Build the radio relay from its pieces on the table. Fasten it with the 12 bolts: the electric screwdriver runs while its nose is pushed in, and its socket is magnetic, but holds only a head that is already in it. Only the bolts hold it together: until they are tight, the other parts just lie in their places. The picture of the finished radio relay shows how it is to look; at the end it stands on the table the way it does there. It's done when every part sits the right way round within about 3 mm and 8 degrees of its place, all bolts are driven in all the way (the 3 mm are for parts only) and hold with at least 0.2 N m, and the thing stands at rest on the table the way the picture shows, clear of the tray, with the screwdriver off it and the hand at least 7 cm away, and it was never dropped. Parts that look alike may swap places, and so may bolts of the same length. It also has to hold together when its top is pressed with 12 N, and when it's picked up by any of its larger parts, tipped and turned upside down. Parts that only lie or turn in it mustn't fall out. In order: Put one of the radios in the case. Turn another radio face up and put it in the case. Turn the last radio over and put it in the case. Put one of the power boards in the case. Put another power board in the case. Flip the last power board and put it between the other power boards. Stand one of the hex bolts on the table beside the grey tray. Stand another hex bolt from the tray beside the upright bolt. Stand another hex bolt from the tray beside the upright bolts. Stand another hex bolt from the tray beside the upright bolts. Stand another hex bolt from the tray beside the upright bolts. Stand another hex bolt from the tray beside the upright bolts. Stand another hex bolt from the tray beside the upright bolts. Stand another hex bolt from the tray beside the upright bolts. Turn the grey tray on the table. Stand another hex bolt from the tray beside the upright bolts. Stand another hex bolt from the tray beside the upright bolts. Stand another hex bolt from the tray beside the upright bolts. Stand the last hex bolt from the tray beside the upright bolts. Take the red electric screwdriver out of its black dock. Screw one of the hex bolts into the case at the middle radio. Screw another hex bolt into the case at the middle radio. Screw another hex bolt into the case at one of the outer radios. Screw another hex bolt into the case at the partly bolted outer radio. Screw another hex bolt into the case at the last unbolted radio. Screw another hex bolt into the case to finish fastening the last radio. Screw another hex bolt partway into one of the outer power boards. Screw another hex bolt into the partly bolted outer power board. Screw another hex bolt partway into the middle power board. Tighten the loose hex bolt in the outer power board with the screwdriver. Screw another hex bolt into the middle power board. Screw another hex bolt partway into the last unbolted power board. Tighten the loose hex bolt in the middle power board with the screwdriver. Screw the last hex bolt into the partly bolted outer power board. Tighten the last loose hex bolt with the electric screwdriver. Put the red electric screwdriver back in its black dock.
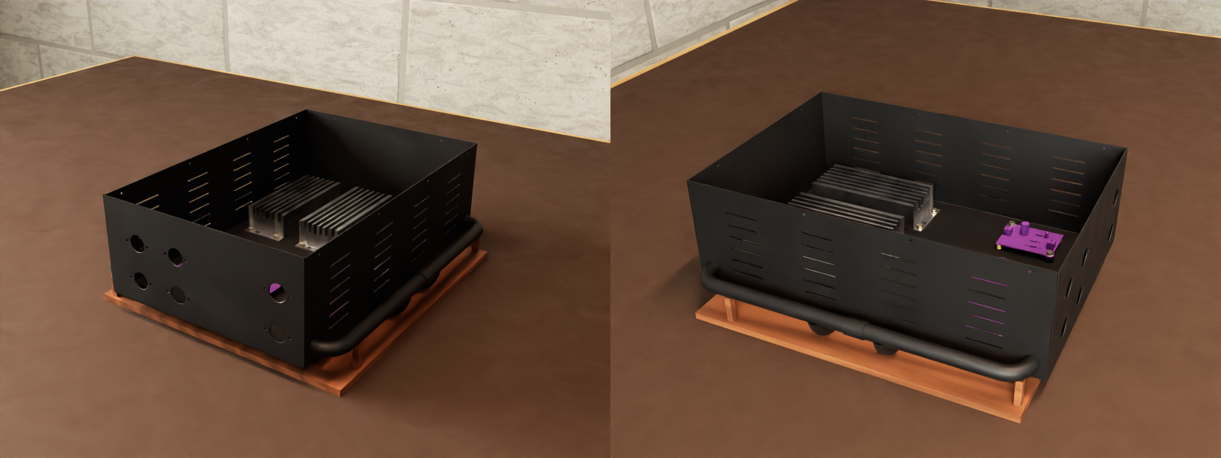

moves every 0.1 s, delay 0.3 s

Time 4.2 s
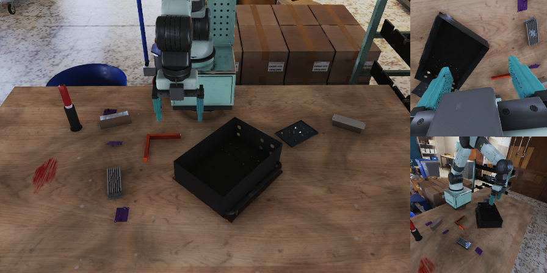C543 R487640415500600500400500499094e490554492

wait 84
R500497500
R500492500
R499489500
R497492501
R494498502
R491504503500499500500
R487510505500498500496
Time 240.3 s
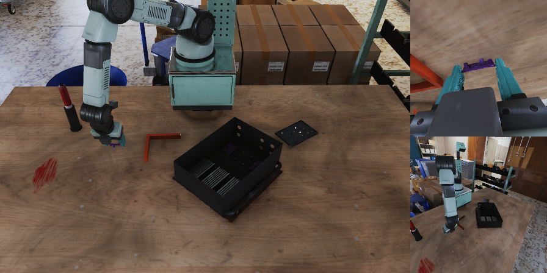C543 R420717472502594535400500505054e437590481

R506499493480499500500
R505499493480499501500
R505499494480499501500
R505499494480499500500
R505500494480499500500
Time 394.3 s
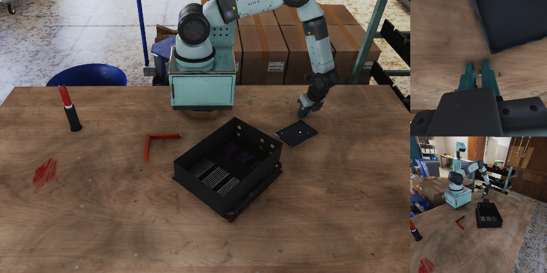C543 R606725526487595529408500460014e580602539

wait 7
R500499500
R501493500
R501487499
R500486497502501501500
R499488494505502502505
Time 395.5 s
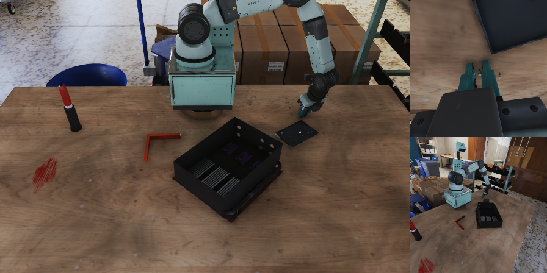C543 R606725526487595529408500460014e580602539

R500492490507503503500
R500495488508504503500
R499497485509505504500
R500498482511506504500
R501499478514507504500
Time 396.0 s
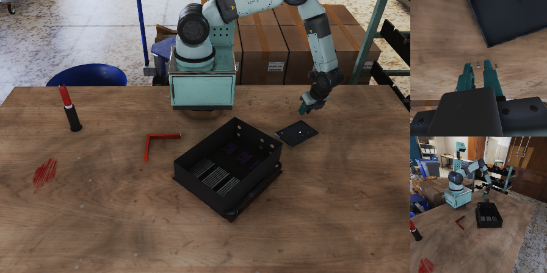C543 R606719523485592536407500463019e578600536

R501499476515508504504
R500499475515509504500
R501498475516509504500
R501499477515508503500e493530464
R501499478514507502504
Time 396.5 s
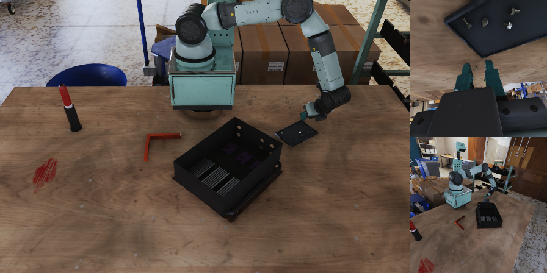C543 R606718513485581557403500475023e578607519

R501500482512506502500
R501500484510505501500
R500500488508504501500
R500500490506503500500
R500500494504502500500
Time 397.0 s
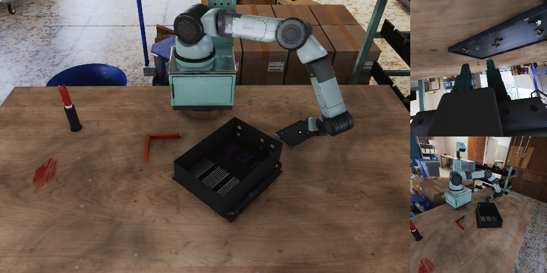C543 R607718502490564576401499487027e575622501

R500500497502501500504
hold
R500500500500500500497
hold
hold
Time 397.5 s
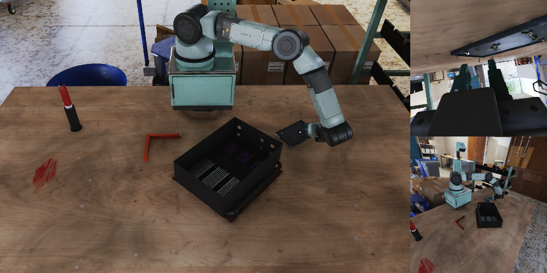C543 R607718498492557581400500491031e572628495

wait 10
R500500500500500500493
R500502500500501500500
R499504501500503500500
R498506501500504500493
R498506500500503500500
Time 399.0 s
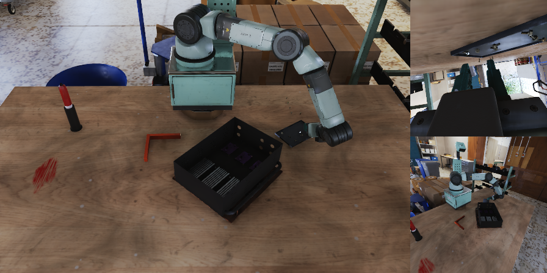C543 R607718498493558581400500491028e572628494

R499506500500501500496
R500506500
R501505500
R500504499
R500504500
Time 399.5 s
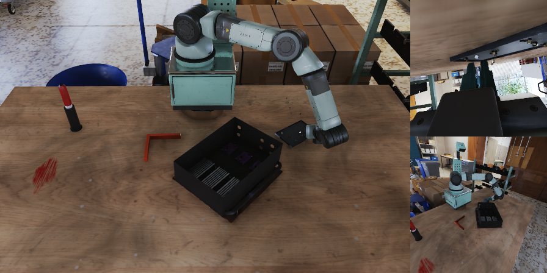C543 R606720498496558582400500495009e571628494

R500504500
R500503500
R500502500
R500500500
hold
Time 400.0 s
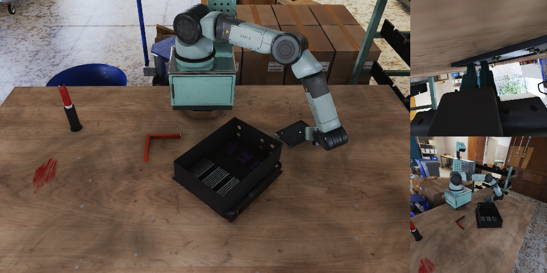C543 R606723498496558582400500495009e571631494

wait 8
R499500499
hold
R499500499
hold
hold
hold
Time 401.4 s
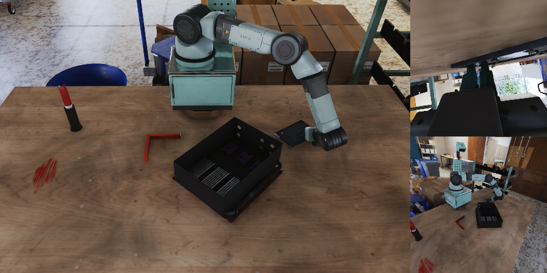C543 R606723498496558582400500495009e571631493

Re497498496
hold
R500500500500500500497
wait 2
R500500500500500500497
hold
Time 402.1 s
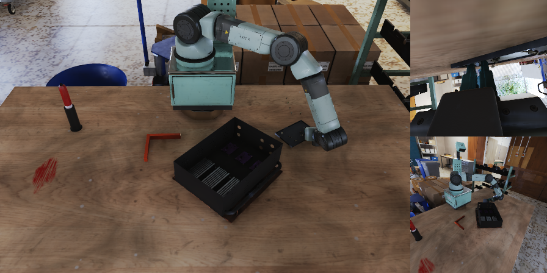C543 R606723498496558582400500495009e570630492

hold
R500500500500500500504
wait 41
R500496500
R500489501499499500500
R500487502498498500500
R500490504496496500500
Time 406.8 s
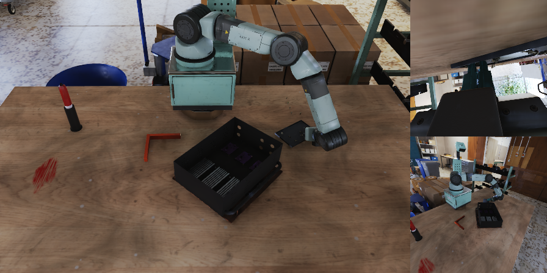C543 R606723498496558582400500495006e570630492

R500495507495493500500
R500496509493491499500
R499498511491490498500
R500498513489488498500
R500499515488486498500
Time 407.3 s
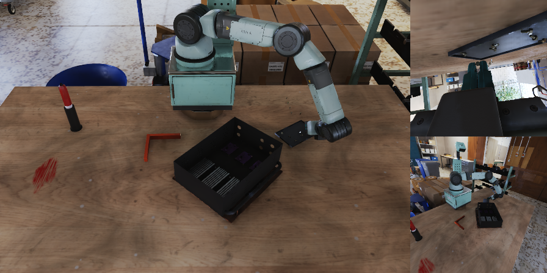C543 R606718500490562578401500488006e572624496

R500500514488485497500
R500500514488485495500
R499500514488485495500
R499500515488485495500
R499500515488485494500e504481536
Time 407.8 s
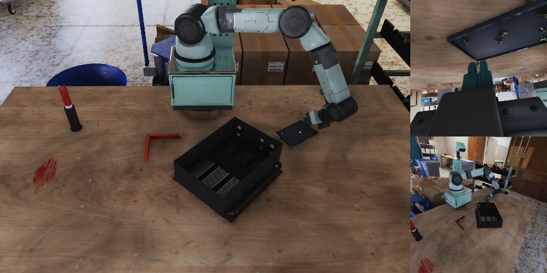C543 R606718507478577560406500466006e577615508

R499500514489485493500
R499500514489485493500
R499500514490485492500
R499500513490485492500
R498500513491485491500
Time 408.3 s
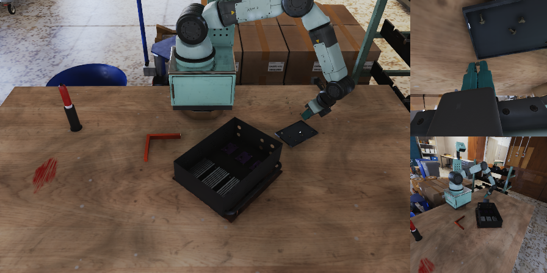C543 R605718514474589536419500442006e579605525

R498499514491485491500
R498499514492485490500
R499500514492486490500
R498500513492486489500
R498500514493485489500
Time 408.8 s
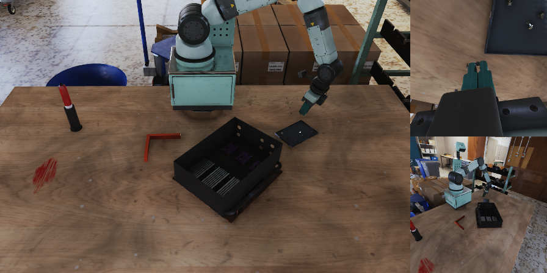C543 R605718520481597517435500424006e577595538

R498500513494485489500
R499501514495485489500
R499501514495485488500
R499501513496485487500
R499501513497486487500
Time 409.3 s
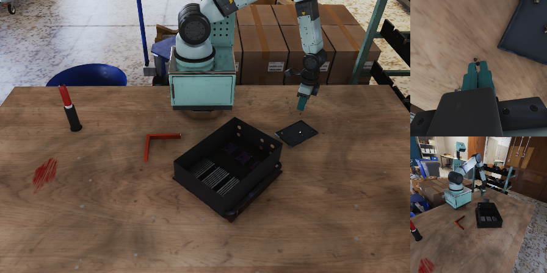C543 R604718528499600500459500409006e573587545

R499501511497486489500
R499501511498487490500
R499502509499489491500
R499503507500492492500
R499504506500493493500
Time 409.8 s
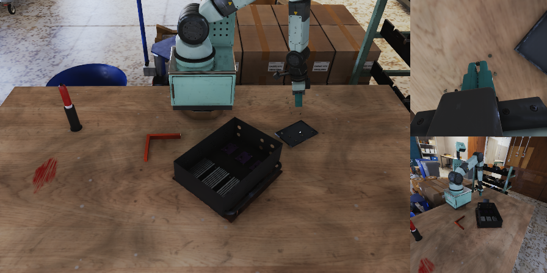C543 R603718534521598496484500401006e570582538

R500507504500495495500
R500512502
R500512501500499499500
hold
hold
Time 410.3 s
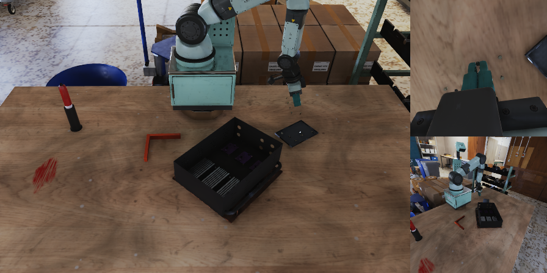C543 R603721538532595499497500400005e570585527

hold
hold
hold
hold
R500501500
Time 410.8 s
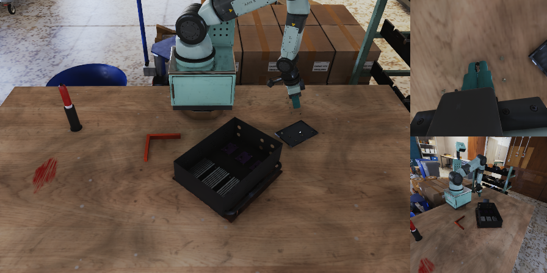C543 R603723538533594499497500400005e572588526

R500503500
R500504500
R500503500e501504496
R499503500
R499503500
R500503500
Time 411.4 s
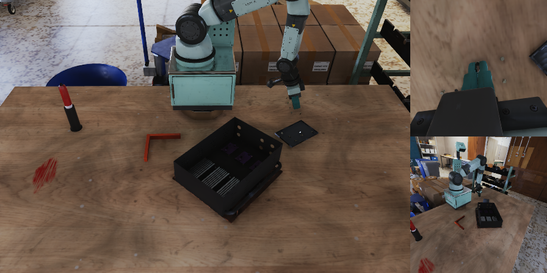C543 R603724538533594499497500400005e572589526

R500500500
hold
R500500500500500500504
hold
hold
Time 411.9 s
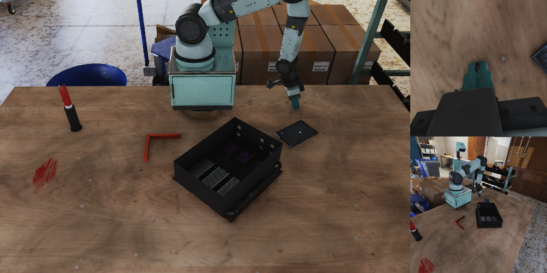C543 R603725538533594499497500400005e573590525

hold
hold
hold
R501500499500500500515
R501500499500500500509
